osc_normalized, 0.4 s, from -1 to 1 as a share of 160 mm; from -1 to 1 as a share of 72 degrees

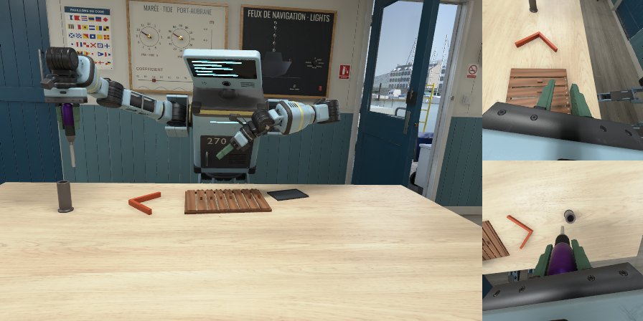R 569 -543 1050, -1 1 -100, 7 -100 -1, 34. L 452 -43 935, -13 -73 -67, -98 18 0, 30. Base. Camera 1620 -89 1194, -97 10 -23, 10 99 4

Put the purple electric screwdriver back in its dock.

[0.067, -0.178, -0.075, -0.002, 0.003, -0.046, 1.00, 0.000, 0.000, 0.000, 0.000, 0.000, 0.000, 0.45, 0.000, 0.000, 0.000]
